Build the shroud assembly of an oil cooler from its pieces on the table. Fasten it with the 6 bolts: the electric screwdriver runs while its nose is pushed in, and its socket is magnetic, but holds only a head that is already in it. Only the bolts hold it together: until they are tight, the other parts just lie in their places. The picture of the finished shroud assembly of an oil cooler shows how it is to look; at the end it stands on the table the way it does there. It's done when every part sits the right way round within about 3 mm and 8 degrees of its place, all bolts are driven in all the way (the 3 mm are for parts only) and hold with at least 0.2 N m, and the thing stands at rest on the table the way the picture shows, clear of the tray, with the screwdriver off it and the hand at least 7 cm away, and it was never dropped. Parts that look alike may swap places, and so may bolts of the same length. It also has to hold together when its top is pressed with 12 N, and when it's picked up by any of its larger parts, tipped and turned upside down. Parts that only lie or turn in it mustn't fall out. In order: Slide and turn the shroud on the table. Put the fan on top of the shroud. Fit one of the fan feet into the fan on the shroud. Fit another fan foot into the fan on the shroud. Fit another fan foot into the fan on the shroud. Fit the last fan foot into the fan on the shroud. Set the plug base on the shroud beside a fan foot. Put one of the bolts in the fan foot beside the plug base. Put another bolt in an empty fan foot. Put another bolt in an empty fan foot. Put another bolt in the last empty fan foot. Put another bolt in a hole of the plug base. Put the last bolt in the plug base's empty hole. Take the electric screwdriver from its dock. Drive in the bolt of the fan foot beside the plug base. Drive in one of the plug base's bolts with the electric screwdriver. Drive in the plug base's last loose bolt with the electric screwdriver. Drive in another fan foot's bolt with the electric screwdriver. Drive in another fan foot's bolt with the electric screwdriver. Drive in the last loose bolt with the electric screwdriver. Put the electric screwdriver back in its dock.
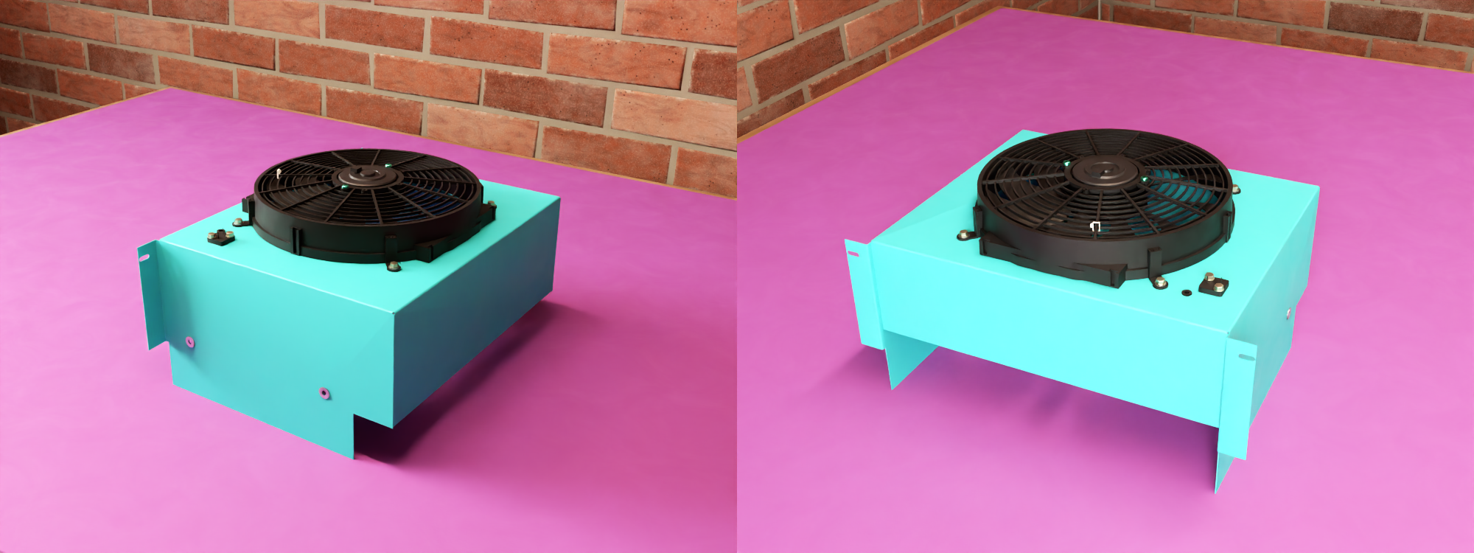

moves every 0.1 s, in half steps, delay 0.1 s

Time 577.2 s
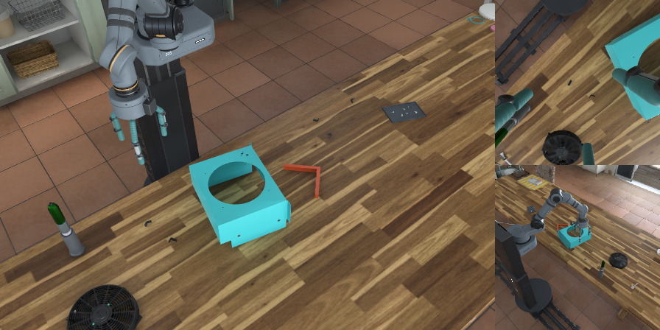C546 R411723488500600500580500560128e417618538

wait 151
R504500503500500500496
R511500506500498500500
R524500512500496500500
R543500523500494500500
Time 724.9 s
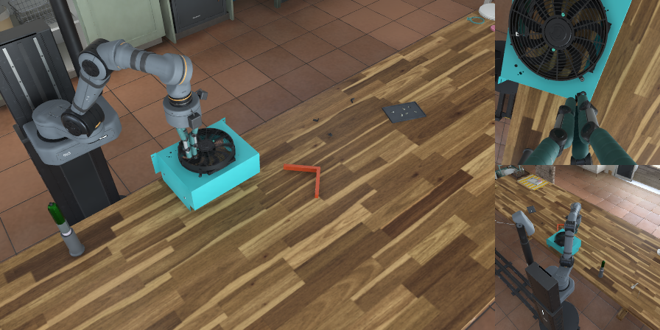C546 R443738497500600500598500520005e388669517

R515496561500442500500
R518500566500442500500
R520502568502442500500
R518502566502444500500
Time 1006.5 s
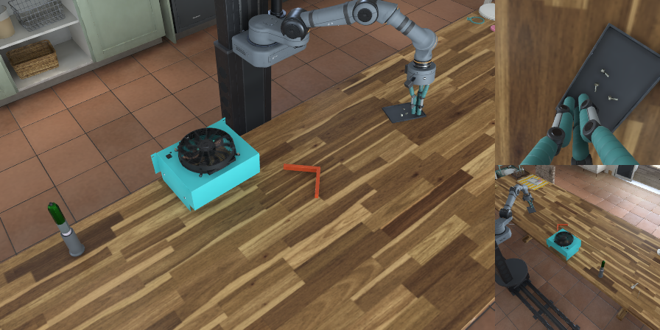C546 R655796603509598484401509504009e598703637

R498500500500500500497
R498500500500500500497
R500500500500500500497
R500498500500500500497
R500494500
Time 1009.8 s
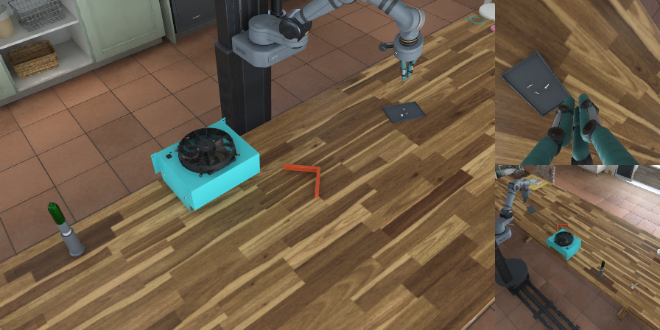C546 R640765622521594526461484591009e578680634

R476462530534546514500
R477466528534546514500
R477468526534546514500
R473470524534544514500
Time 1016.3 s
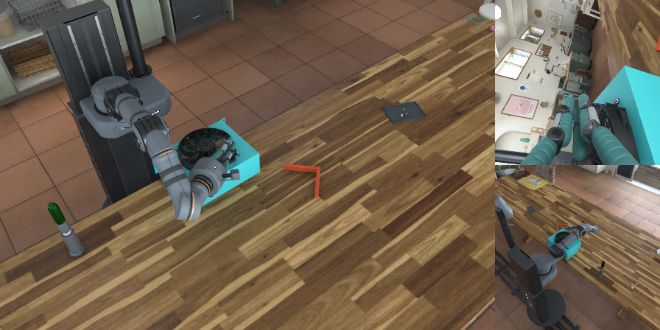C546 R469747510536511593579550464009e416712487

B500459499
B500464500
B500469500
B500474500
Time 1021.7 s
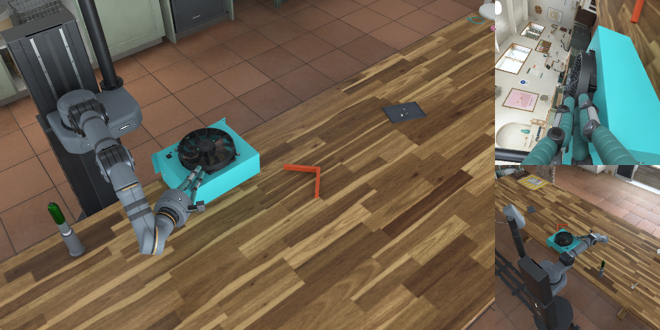C546 R446761494534511593579550465009e395721469

hold
hold
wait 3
R502500498
R502502498
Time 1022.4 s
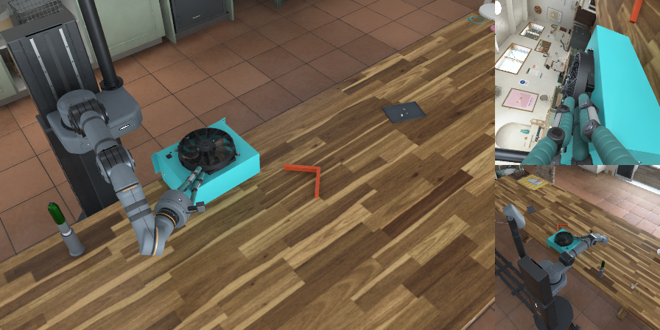C546 R446761494534511593579550465009e395722469

hold
R500502500
hold
R500502500
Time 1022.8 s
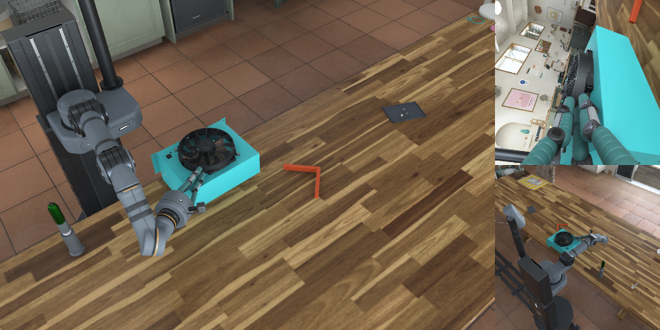C546 R446762494534511593579550465009e395723469

hold
R500502500
hold
R500502500
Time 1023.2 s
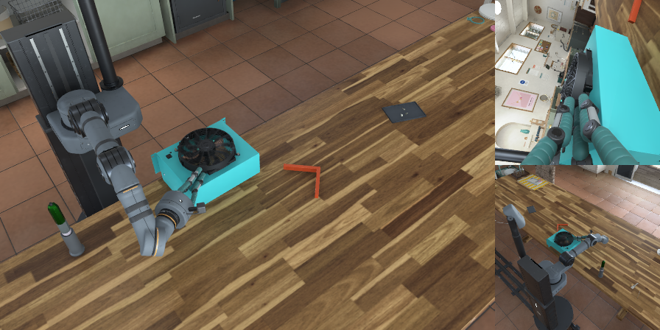C546 R446762494534511593579550465009e395723469

hold
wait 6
R500502500
hold
R500502500
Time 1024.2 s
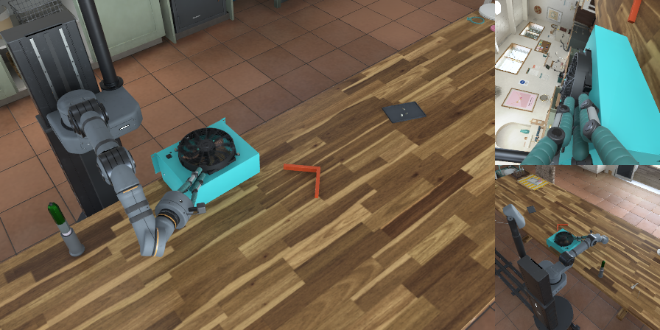C546 R446763494534511593579550465009e395723469

hold
R500502500
hold
R500502500
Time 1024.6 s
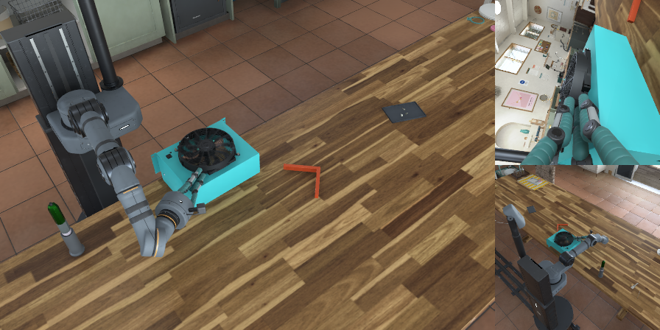C546 R446763494534511593579550465009e395724468

R500502500
hold
hold
hold
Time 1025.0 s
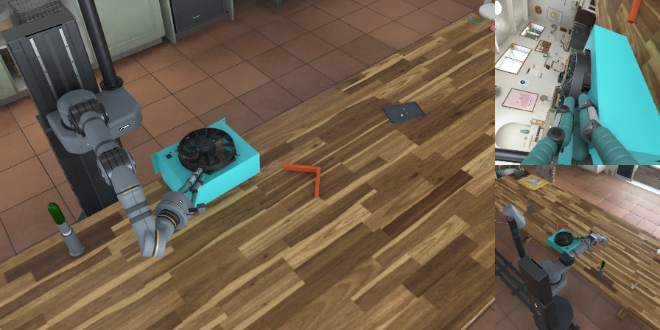C546 R446763494535511593579550465009e395724468

hold
hold
R498502498
hold
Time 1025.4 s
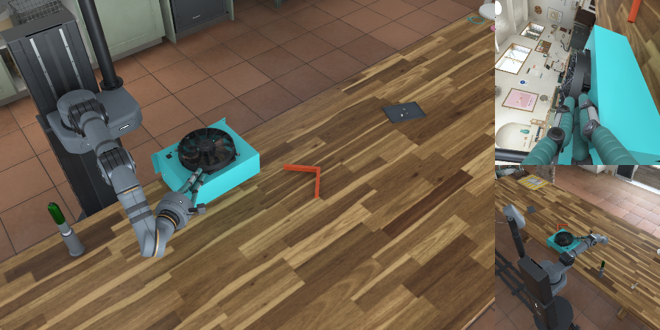C546 R446763494535511593579550465009e395724468

hold
R498502500
hold
hold
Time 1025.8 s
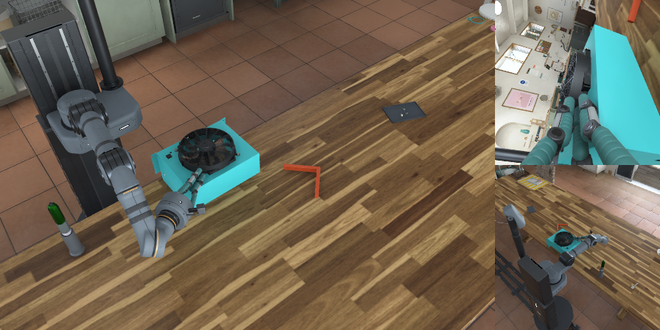C546 R446763494534511593579550465009e395724468

hold
hold
hold
hold
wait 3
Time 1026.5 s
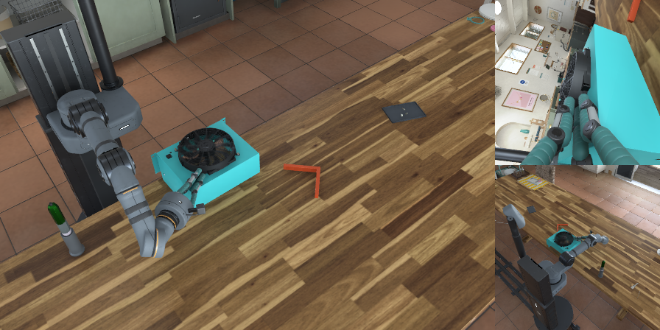C546 R446763494534511593579550465009e395724468

hold
hold
hold
hold
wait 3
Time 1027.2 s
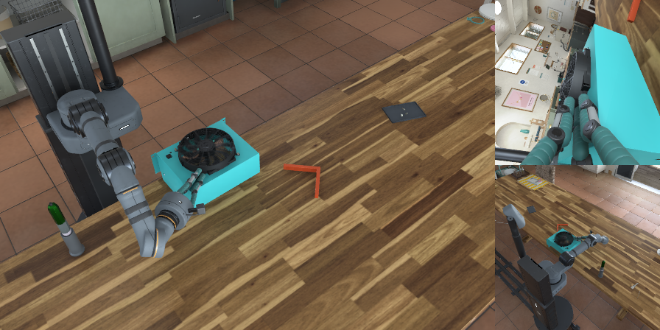C546 R446763494534511593579550465009e395724468

hold
hold
hold
hold
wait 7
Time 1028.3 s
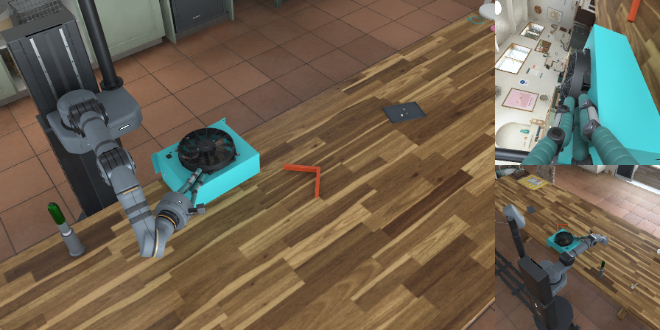C546 R446763494534511593579550465009e395724468

hold
hold
hold
hold
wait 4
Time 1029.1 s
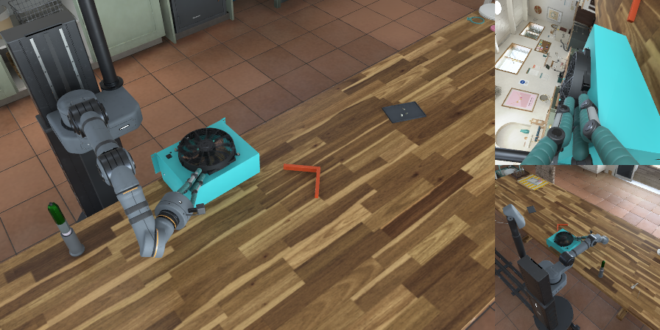C546 R446763494534511593579550465009e395724468

hold
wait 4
R500502500500500500514
R500502500500500500506
hold
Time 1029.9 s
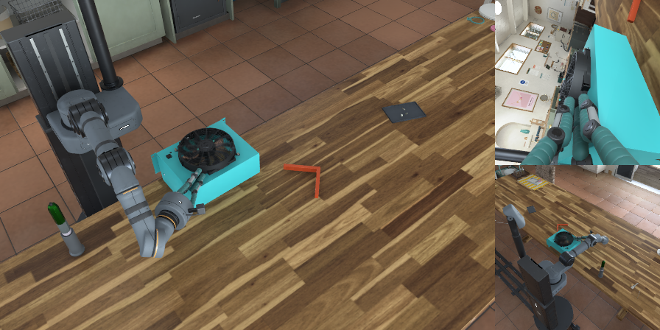C546 R446763494535511593579550465010e395724468

hold
hold
hold
hold
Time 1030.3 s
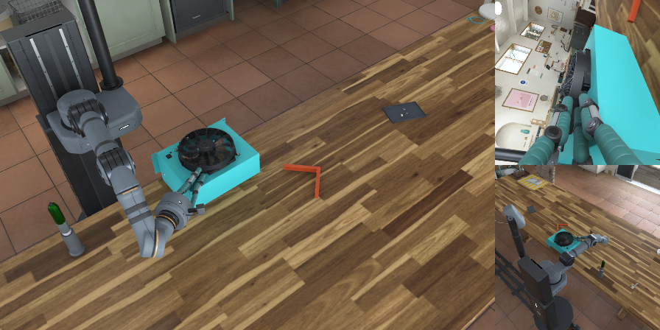C546 R446763494535511593579550465014e395724468

hold
hold
hold
hold
hold
